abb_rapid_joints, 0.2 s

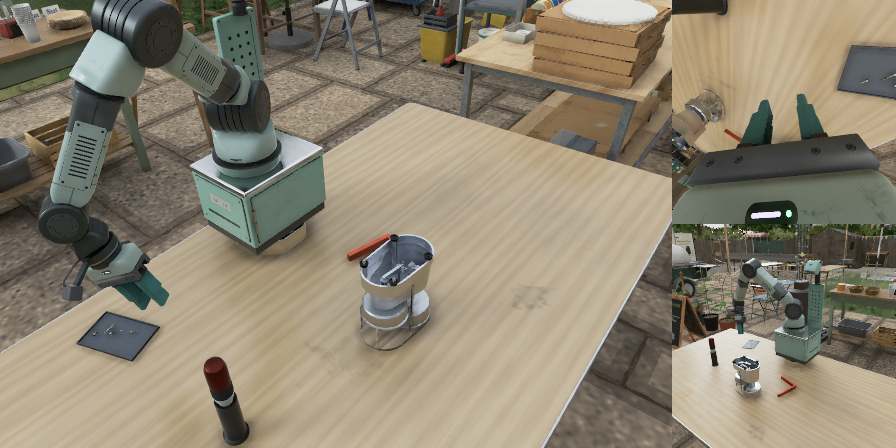R joints 60 41 -25 113 43 53 122, 140 -408 171, 26 27 -93, -80 -48 -36, 36. Camera 862 -647 848, -54 57 -62, 75 66 -5
MoveAbsJ [60.3,41.1,-24.6,112.7,43.4,53.1,122.4], vmax, fine, tool0;
g_MoveTo 36.1;

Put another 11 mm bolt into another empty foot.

MoveAbsJ [59.6,43.6,-29.2,114.0,45.1,47.0,128.6], vmax, fine, tool0;
